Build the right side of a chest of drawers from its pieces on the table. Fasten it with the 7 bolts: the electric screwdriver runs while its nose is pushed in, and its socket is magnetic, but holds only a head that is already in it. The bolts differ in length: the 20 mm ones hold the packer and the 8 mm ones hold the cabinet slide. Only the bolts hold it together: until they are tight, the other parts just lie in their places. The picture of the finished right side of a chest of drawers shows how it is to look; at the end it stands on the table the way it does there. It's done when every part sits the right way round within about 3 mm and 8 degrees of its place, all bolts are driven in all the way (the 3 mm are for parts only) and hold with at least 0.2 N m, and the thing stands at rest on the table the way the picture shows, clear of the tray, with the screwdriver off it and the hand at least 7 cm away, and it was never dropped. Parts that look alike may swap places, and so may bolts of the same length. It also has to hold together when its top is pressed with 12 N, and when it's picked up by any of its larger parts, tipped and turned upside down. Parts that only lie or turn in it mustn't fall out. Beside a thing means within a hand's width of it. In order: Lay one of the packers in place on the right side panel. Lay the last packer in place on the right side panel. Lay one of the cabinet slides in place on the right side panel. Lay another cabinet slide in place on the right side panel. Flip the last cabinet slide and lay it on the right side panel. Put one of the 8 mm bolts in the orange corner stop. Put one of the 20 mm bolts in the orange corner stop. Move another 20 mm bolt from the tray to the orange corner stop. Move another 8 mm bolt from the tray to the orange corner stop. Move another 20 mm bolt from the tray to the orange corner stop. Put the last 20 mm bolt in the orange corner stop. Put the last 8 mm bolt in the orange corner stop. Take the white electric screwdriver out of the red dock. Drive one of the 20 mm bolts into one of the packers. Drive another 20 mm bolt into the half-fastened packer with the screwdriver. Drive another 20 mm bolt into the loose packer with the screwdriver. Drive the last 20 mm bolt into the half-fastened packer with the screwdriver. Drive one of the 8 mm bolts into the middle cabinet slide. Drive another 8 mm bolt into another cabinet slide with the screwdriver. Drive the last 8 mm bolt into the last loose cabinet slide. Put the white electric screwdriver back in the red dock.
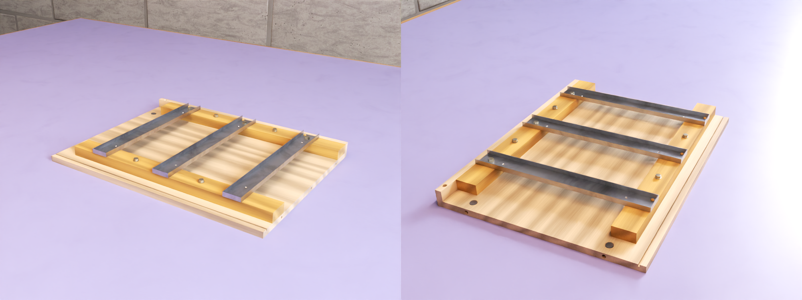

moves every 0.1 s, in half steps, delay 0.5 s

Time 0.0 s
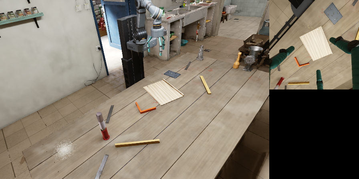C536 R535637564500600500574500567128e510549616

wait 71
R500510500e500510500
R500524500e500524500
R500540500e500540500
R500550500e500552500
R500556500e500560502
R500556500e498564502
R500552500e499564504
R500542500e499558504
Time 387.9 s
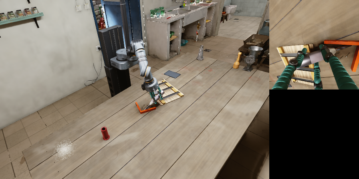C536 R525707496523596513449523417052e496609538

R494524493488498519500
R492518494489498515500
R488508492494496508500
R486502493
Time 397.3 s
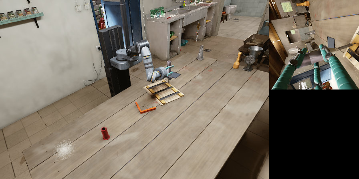C536 R561678561561525575526584452052e504612538

R497498503
R496498501
R498498498
R499498496
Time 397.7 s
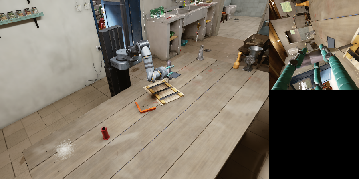C536 R562678561561526575525583451052e504612538

R502500498
hold
R500498502
hold
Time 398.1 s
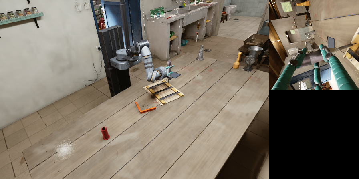C536 R561678561561525575526583451052e504612538

R500500502
hold
hold
R500502500
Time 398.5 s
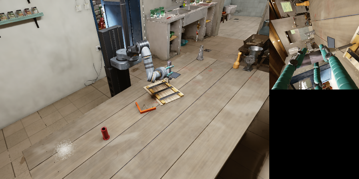C536 R561678561561525575525584451052e504612538

R498504500
R498506500
R500506500
R500506502
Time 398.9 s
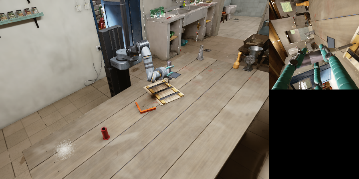C536 R561678561561525575525584451052e504612538

R500506502
R500508502
R500508500
R500498500
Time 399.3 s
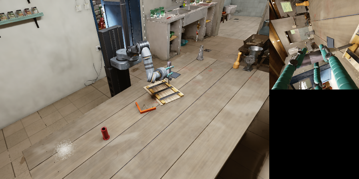C536 R561680561561525575525584451052e504613537

hold
R500498502
hold
hold
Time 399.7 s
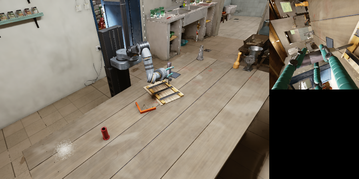C536 R561681561561525575525584451052e505614537

hold
hold
hold
R500502502
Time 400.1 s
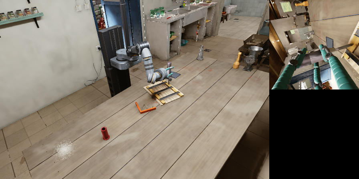C536 R561681561561525575525583451052e505614537

R500504502
R500506502
R500508502
R500508502
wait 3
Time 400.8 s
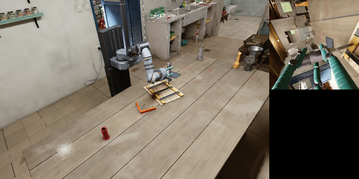C536 R561681561561525575525583451052e505614537

R500506502
hold
hold
hold
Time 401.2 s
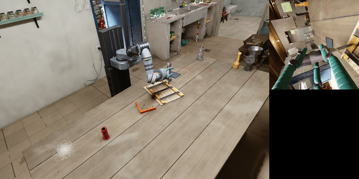C536 R561682561561525575525584451052e505615537

hold
hold
R500506502
hold
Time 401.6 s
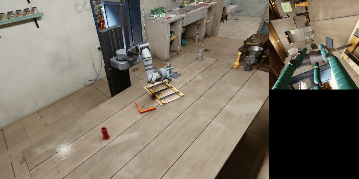C536 R561682561561525575525584451052e505615537

hold
hold
hold
hold
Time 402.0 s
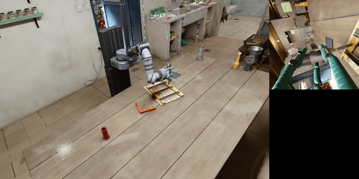C536 R561682561561525575525584451052e505615537

hold
R501506504
hold
hold
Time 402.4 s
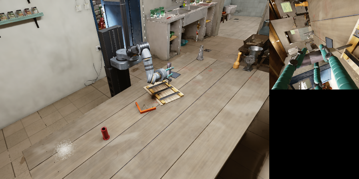C536 R561682561561525575525584451052e505615537

R500506502
hold
hold
hold
